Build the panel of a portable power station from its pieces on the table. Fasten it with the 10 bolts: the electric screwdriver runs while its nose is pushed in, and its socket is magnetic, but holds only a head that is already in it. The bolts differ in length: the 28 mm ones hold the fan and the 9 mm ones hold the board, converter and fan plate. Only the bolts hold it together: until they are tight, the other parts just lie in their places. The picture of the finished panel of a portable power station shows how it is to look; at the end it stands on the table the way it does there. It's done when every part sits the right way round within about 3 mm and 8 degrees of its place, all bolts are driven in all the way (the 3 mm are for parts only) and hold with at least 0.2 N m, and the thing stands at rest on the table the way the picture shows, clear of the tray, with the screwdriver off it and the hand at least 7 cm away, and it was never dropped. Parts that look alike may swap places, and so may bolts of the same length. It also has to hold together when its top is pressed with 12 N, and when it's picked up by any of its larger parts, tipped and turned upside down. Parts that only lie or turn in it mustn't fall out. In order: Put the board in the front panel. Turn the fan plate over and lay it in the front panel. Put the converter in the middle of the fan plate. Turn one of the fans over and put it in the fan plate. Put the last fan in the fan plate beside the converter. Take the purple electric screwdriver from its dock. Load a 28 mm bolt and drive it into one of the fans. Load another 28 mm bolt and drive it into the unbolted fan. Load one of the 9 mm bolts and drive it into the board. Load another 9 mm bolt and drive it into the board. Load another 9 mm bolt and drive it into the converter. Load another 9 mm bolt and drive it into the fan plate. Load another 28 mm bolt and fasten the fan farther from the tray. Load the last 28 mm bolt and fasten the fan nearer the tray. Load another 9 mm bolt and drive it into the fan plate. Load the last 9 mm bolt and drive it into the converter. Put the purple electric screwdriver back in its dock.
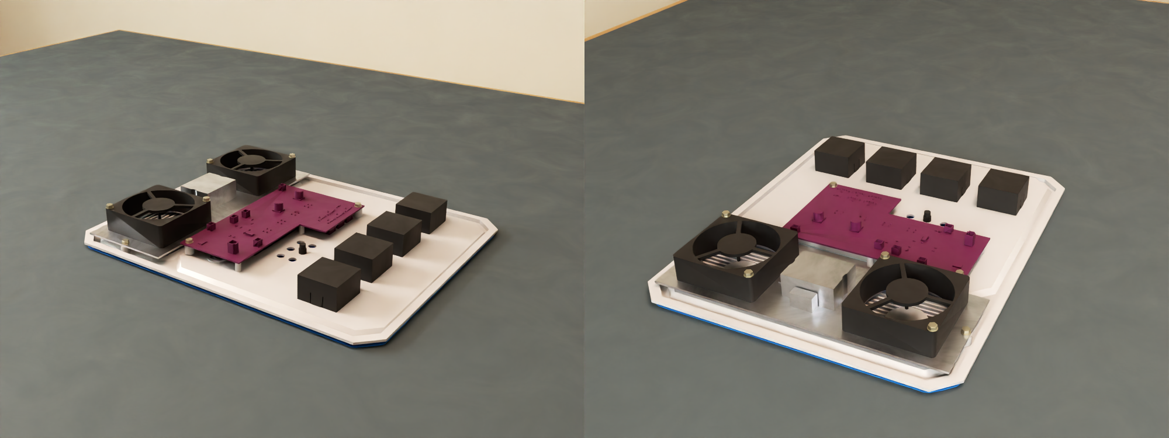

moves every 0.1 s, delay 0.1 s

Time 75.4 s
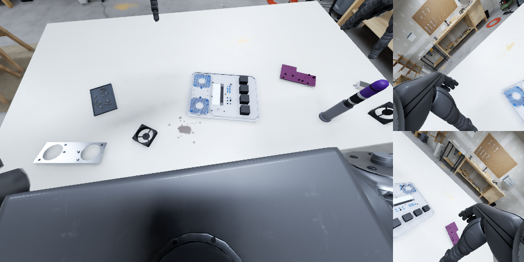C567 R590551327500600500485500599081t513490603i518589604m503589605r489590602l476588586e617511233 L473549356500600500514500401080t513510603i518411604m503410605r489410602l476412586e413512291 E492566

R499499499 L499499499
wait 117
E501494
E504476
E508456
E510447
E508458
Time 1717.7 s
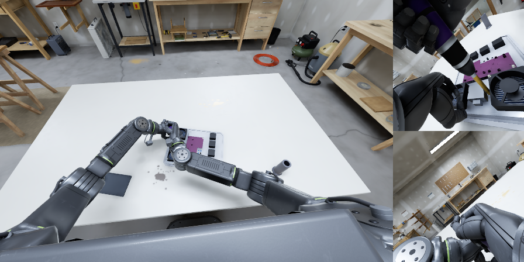C554 R466626345413510548548497587000t529555585i517533556m505530558r493525557l483524554e560620275 L472662351516598507412518456003t514472590i515449592m505464562r491466556l482467550e423608270 E494554

R502502499t500502500
hold
hold
R501503499
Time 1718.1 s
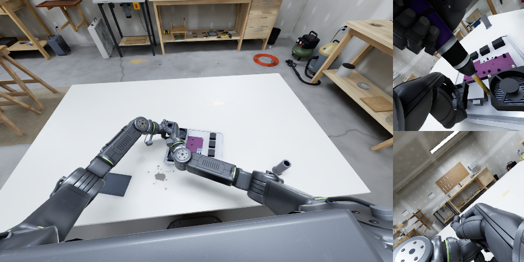C554 R466627345413510548548497588000t529555586i517533555m505530558r493525556l483524554e561620275 L472662351516598507412518456003t514472590i515449592m505464562r491466556l482467550e423608270 E494554

hold
Rt499501498
R501502499
hold
hold
R501503499
hold
hold
R502502499m499508487
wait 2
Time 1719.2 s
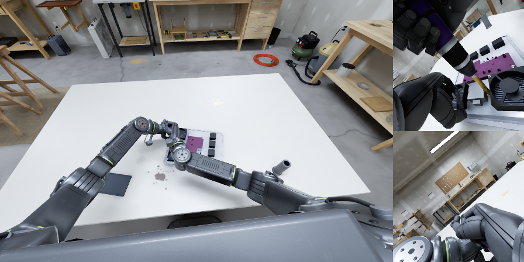C554 R466627345413510548548497588000t529555585i517533555m505530558r493525556l483524554e560620275 L472662351516598507412518456003t514472590i515449592m505464562r491466556l482467550e423608270 E494554

R501503499
hold
hold
Rt499501500
R502502499
hold
hold
Rr499511488
R501503499
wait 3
Rr499510487
Re457528425
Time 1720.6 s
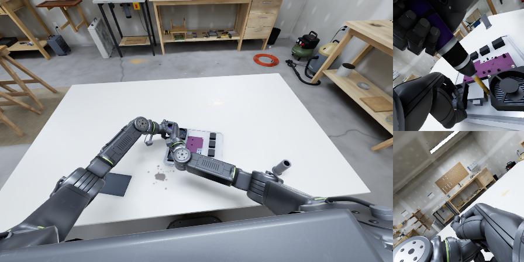C554 R465627345413510548548497588000t529555586i517533556m505530558r493525557l483524554e560620275 L472662351516598507412518456003t514472590i515449592m505464562r491466556l482467550e423608270 E494554

Rt500501499
hold
Ri500505492
hold
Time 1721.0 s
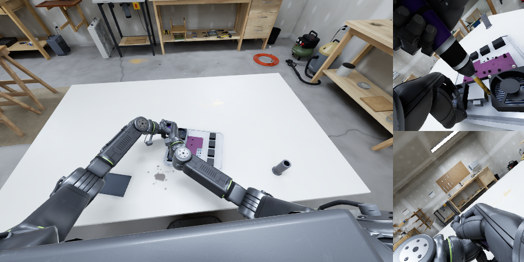C554 R464626344412511547547496588000t529555585i517533556m504530558r493525557l482524554e552626260 L472662351516598507412518456003t514472590i515449592m505464562r491466556l482467550e422608270 E494554

Rm500508487
R503502500
hold
R502502499500501502500
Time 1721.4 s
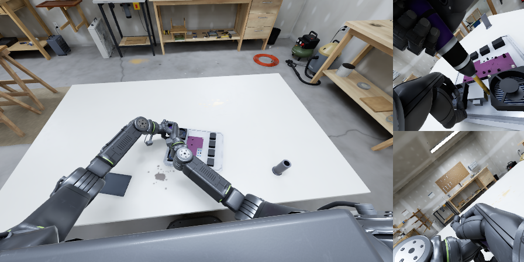C554 R465627345413511548548497588000t529555585i517533555m505530558r493525556l483524554e550627257 L472662351516598507412518456003t514472590i515449592m505464562r491466556l482467550e423608271 E494554

hold
hold
Ri500506493
Rr498510487
hold
Rt499501500l499510484
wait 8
Rt500502499
hold
hold
hold
hold
hold
R501501499t499501499 L499499498
R501495499r499510488 L490498493500498500500
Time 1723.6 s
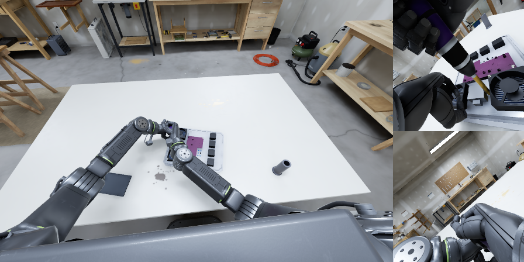C554 R466627345413510548548497587000t530555586i517533555m505530558r492525556l483524554e550627257 L472662351516598507412518456003t514472590i515449592m505464562r491466556l482467550e423608270 E494554

R501487499 L478497487500496500500
R501476498l498510484 L464495480500493500500
R501466493 L454494474500492500500
R500465477500502501500 L448492469500490500500
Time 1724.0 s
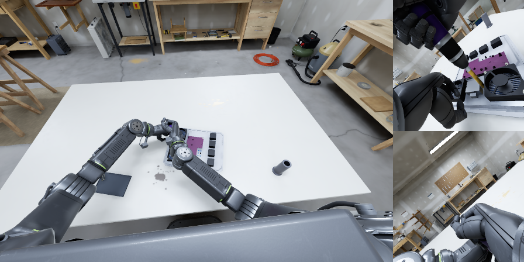C554 R466623344413509549549497587000t529555585i517533556m504530558r493525557l482524554e550627256 L465661347516598508414518452003t514472590i515449592m505464562r491466556l482467550e418608266 E494554

R499473460499503501500r499510487 L445492466500490500500
R498484447499505501500 L443492466500489500500
R499492442499505501500 L442492466500490500500
R499496445499505501500m500508488l499511484 L442492465500490500500
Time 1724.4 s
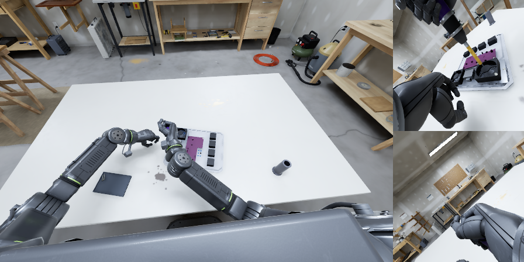C554 R466615334415509551551499586000t529555585i517533556m504530558r493525557l482524554e551628252 L448659337515598510420518443003t514472590i515449592m505464562r491466556l482467550e406607253 E494554

R500498452499504501500 L443492465500490500500
R500499462499504501500 L444492466500489500500
R500499471t499501499 L444493466499489500500
R500499482 L443493466499489500500e473469463
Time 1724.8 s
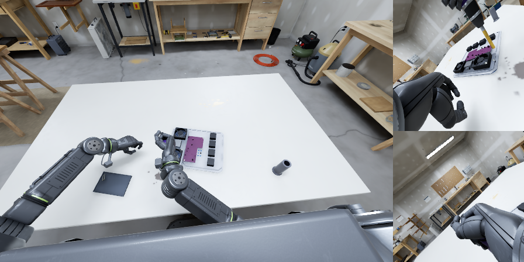C554 R466615320417509555555500583000t529555585i517533556m505530558r493525557l482524554e551629240 L430657327513598512427518434003t514472590i515449592m505464562r491466556l482467550e395601239 E494554

Ri501505493 L442493466500489500500
Rm500508487l500511485 L443492466500489500500
L443492466500490501500
L445492466500490501500
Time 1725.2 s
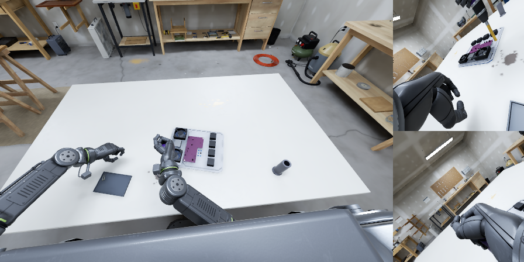C554 R461610320418509557557500582000t529555585i517533555m505530558r493525557l483524554e546624238 L408650321513598513434518427003t514472590i515449592m505464562r491466556l482467550e382586231 E494554

R502499499 L447494468500490501500
L456502473500492500500
L466511479499493500500
Rt499500500 L479517486
